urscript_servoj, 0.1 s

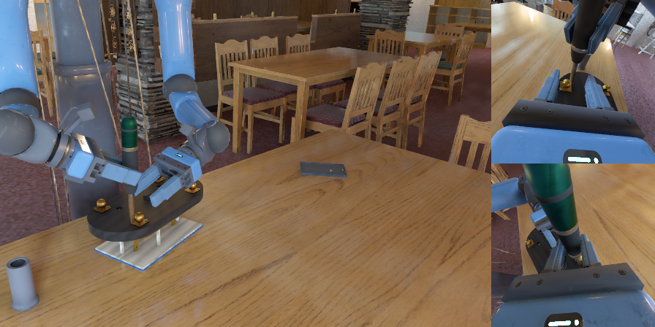R joints 12 13 92 63 -102 105, 524 -112 219, 9 86 -49, 99 -15 -7, 30. L joints -14 4 85 69 -61 105, 507 -74 158, 27 -91 -31, -95 -31 9, 50. Torso joints 724. Base. Camera 1292 -403 573, -74 55 -38, 58 81 3
servoj([0.2085, 0.2254, 1.6059, 1.0918, -1.7858, 1.8364]) # right
rq_move(175) # right
servoj([-0.2371, 0.0669, 1.4894, 1.2037, -1.0704, 1.8311]) # left
rq_move(119) # left
set_torso([0.724])
set_base([0.000, 0.000, 0.0000])

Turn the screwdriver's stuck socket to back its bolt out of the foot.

servoj([0.2072, 0.2295, 1.5970, 1.0945, -1.7909, 1.8379]) # right
rq_move(255) # right
servoj([-0.2493, 0.0519, 1.5124, 1.1571, -1.0352, 1.8493]) # left
rq_move(100) # left
set_base([0.000, 0.000, -0.0001])
